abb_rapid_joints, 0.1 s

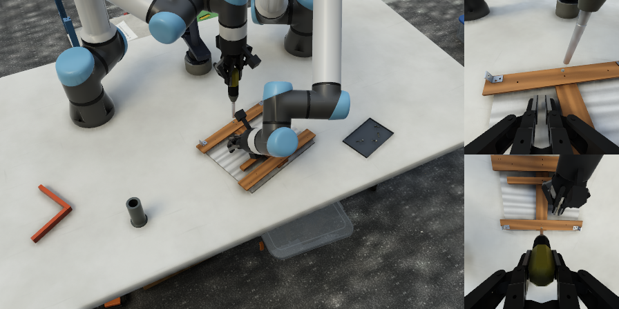R joints 41 0 108 108 91 22, 332 -12 223, 1 0 -100, 32 -95 1, 32. L joints 28 40 84 82 63 27, 419 -43 41, -73 -13 -67, -16 99 0, 11. Camera 1210 -422 1073, -56 26 -78, 43 90 -1
T_ROB_R: MoveAbsJ [40.7,0.2,108.2,108.3,90.6,22.0], vmax, fine, tool0;
T_ROB_R: g_MoveTo 32.0;
T_ROB_L: MoveAbsJ [27.8,40.4,83.6,82.5,63.2,26.8], vmax, fine, tool0;
T_ROB_L: g_MoveTo 11.0;

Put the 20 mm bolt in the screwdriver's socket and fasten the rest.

T_ROB_R: MoveAbsJ [40.8,0.2,108.1,108.1,90.6,22.0], vmax, fine, tool0;
T_ROB_R: g_MoveTo 22.2;
T_ROB_L: MoveAbsJ [26.6,38.5,82.5,80.0,66.9,20.6], vmax, fine, tool0;
T_ROB_L: g_MoveTo 10.4;
